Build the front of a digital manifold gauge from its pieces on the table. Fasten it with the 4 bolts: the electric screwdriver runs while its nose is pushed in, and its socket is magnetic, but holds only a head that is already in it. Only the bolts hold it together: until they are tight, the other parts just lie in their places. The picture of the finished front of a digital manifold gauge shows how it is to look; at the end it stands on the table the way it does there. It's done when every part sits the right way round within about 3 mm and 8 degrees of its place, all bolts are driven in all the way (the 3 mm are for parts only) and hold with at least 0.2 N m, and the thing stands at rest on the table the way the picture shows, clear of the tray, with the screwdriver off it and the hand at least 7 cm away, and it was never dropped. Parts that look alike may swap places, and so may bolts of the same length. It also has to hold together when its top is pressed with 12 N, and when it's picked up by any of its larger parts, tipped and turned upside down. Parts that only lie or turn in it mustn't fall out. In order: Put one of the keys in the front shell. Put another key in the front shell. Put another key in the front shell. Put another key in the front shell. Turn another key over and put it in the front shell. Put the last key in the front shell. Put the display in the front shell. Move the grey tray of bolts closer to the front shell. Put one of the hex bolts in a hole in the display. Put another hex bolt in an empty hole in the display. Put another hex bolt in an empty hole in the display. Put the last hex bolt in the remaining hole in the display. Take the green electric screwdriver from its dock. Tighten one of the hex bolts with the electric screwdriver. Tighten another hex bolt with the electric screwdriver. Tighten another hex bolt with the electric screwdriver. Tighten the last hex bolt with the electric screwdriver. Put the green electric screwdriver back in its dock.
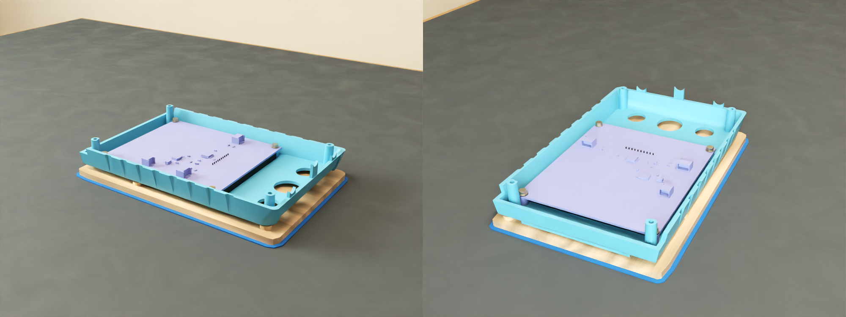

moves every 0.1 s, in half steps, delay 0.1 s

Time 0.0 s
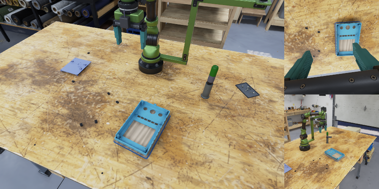C545 R486590403500600500593500464094e507551476

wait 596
R497508500500496500500
R494520500500490500500
R489542502500482500500
R484564503500472500500
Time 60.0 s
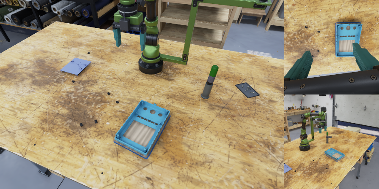C545 R486593403500600500595500469094e507551476

R480578504500464500500
R480580504500462500500
R479580503500462500500
R476580503500462500500
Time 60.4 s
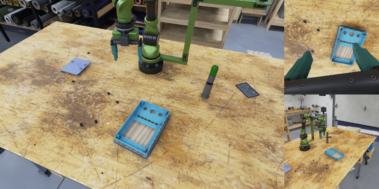C545 R481612404500600501600500498094e506551477

R474582504500462500500
R477582504500462500460
R476582503500462500460
R474584501500462500460
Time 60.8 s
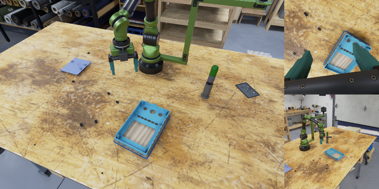C545 R476627404500600501597499523094e505551475

R474584501499462501500
R474584501499462501460
R477584501500462500460
R477584501500462500469
